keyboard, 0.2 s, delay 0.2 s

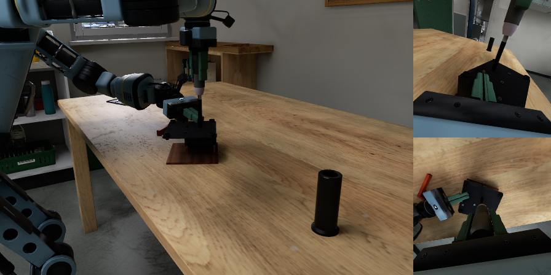R -24 129 928, -1 100 1, 49 1 -87, 35. L -30 267 994, 55 19 -81, -83 0 -56, 2. Base. Camera 356, -1 31 95, 100 2 0

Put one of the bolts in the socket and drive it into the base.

R> a3 x35 L> x2
